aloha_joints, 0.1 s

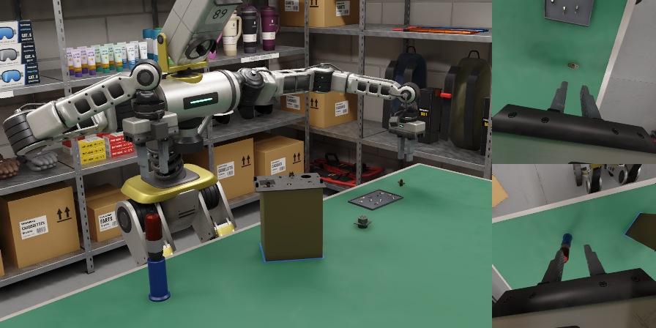R joints 94 72 -66 122 -74 112 -127, 331 -300 1031, 0 0 -100, 0 100 0, 38. L joints 54 87 -61 66 -89 83 -118, 343 641 855, 0 0 -100, -99 11 0, 25. Torso joints 359. Base. Camera 1397 -947 1420, -73 62 -30, 66 75 -4
[0.944, 1.511, -1.067, 1.146, -1.548, 1.446, -2.060, 0.23, 1.633, 1.261, -1.158, 2.129, -1.289, 1.958, -2.212, 0.35, 0.359, 0.000, 0.000, 0.000]

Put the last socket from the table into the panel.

[0.931, 1.512, -1.075, 1.169, -1.543, 1.426, -2.039, 0.13, 1.633, 1.262, -1.158, 2.129, -1.289, 1.958, -2.212, 0.35, 0.359, 0.000, 0.000, 0.000]
